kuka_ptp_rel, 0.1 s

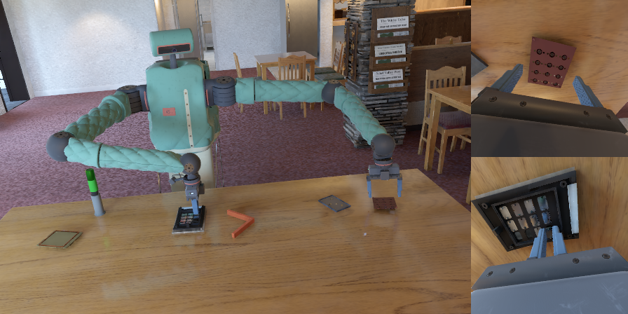R joints 86 22 -102 110 -99 79 3, 637 79 35, 0 0 -100, -100 6 0, 14. L joints 74 83 -86 81 87 -72 -19, 689 847 51, 11 5 -99, 30 95 8, 100. Torso joints 605. Base. Camera 2022 223 828, -92 2 -38, 6 100 -8

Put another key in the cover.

R: PTP_REL {A1 -0.14, A2 -0.04, A3 -0.09, A4 -0.03, A5 -0.17, A6 -0.09, A7 0.05}
R: GRIP(10.0)
